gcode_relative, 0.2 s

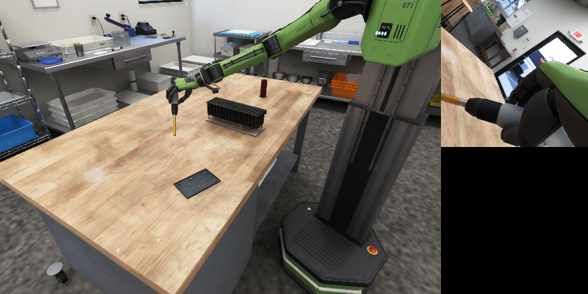R 493 -662 185, 37 -46 -81, 87 -14 47, 26, tips 15 25 124, 24 67 125, 6 65 125, -10 43 56. Base. Camera 1001 279 606, -54 -65 -54, -77 64 0

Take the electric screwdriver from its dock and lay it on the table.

G91 G1 X4.2 Y10.9 Z-22.3 A7.5 B-1.6 C-6.4 S10.9
